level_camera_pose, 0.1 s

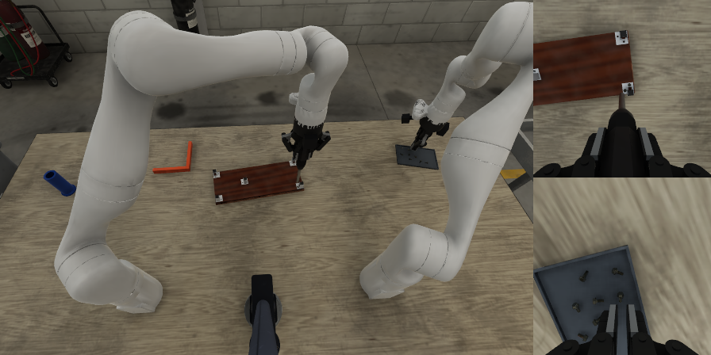R 566 769 653, 0 100 0, 42 0 91, 8. L 106 606 482, -1 100 0, 100 1 5, 28. Camera 813, 0 84 55, 100 0 0
R641692413500600500542500591008 L526651371499600500600501505028

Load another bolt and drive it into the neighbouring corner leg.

R641694413500600500542500591009 L526651371499600500600501505000
